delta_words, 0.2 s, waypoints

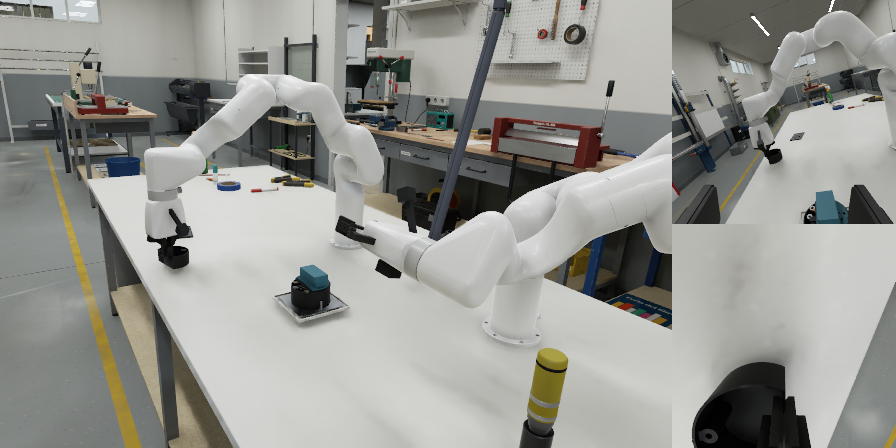R -455 479 1216, 0 100 0, -69 0 -73, 1. L 55 282 865, -65 -9 76, 71 28 64, 89. Camera 1305, 1 30 95, 100 -3 0

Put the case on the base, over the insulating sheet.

R up 28 tipaway 0 close 1 L right 0
